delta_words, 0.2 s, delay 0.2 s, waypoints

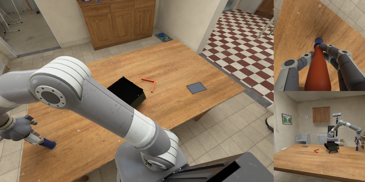R -533 629 180, 1 100 0, -83 1 56, 18, tips 0 -24 175, 30 7 177, 0 17 178, -30 95 176. Base. Camera 776, 0 79 62, 100 0 0

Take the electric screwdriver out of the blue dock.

R right 7 up 94 away 2 tipleft 1 close 14t500525489i500486494m500476489r500500500 B500500500
